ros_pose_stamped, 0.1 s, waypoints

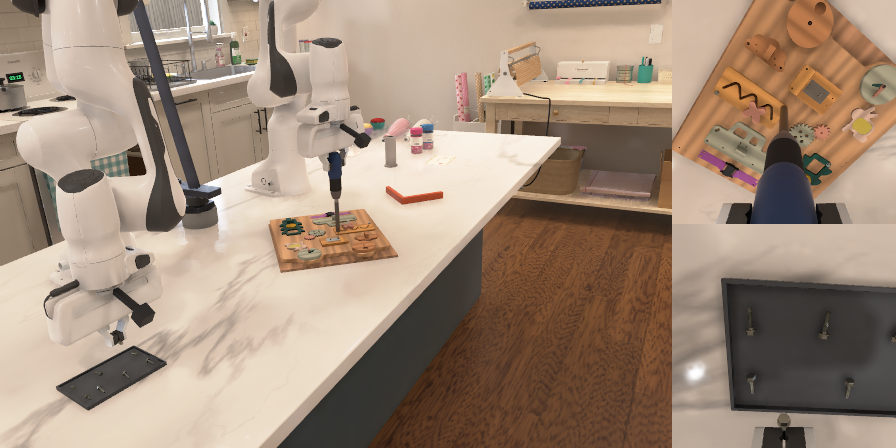R 360 -593 52, 0 0 -100, -8 -100 0, 2. L 434 36 202, 0 0 -100, -21 -98 0, 35. Camera 1167 -1151 567, -50 80 -35, 86 51 -6
right_pose: {position: {x: 0.3602, y: -0.5926, z: 0.0515}, orientation: {x: -0.999, y: 0.038, z: -0.001, w: 0.001}}
right_gripper: {position: 0.0016}
left_pose: {position: {x: 0.4340, y: 0.0360, z: 0.2018}, orientation: {x: 0.995, y: -0.103, z: 0.000, w: 0.002}}
left_gripper: {position: 0.0345}

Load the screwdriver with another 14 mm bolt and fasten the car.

right_pose: {position: {x: 0.3603, y: -0.5931, z: 0.0512}, orientation: {x: -0.999, y: 0.042, z: -0.003, w: 0.003}}
right_gripper: {position: 0.0000}
left_pose: {position: {x: 0.4333, y: 0.0372, z: 0.1983}, orientation: {x: 0.995, y: -0.103, z: 0.002, w: 0.002}}
left_gripper: {position: 0.0246}
